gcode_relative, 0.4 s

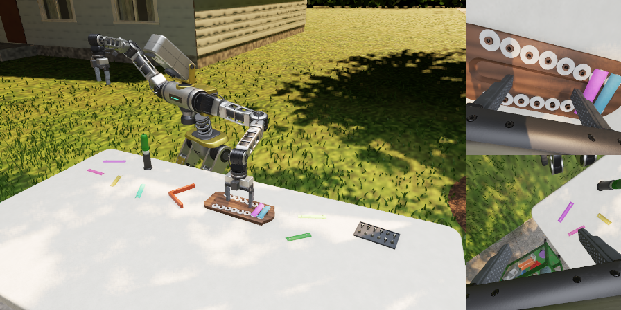R 376 -275 422, 0 0 -100, 0 100 0, 110. L 251 650 38, 0 0 -100, -33 94 0, 96. Base. Camera 1077 1545 835, -60 -67 -43, -74 67 -2

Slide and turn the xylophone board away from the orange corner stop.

T2 G91 G1 X1.5 Y-2.6 Z-8.3
